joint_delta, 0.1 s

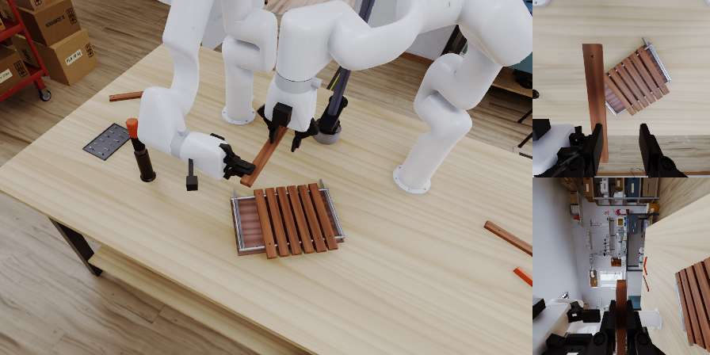R joints 6 12 -8 131 90 92 -52, 487 -94 261, 0 100 0, 0 0 -100, 11. L joints 45 5 1 94 0 81 46, 410 -29 332, 0 1 -100, 0 100 1, 46. Camera 958 134 887, -59 -21 -78, -42 90 8

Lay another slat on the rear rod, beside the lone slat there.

R527499526501537461501489 L500500500500500501500500
